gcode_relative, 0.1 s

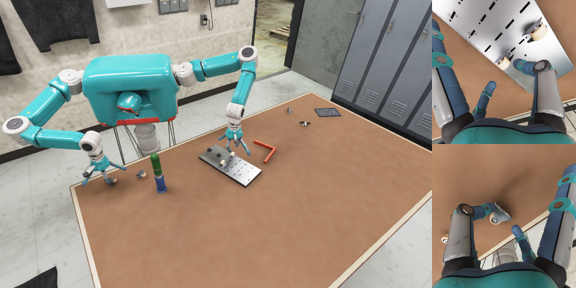R 390 -142 51, 0 0 -100, -92 -40 0, 41, tips 0 -28 123, 93 0 111, 0 27 123, -90 0 114. L 314 475 92, 2 0 -100, 65 -76 1, 42, tips 0 28 124, 96 0 108, 0 -28 123, -92 0 112. Base. Camera 1215 259 895, -76 11 -65, 14 99 0

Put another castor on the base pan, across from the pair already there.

T1 M100 (index) 1.7 0.0 -1.5
T2 G91 G1 X0.0 Y0.0 Z0.0 A0.0 B0.0 C0.0 S42.1
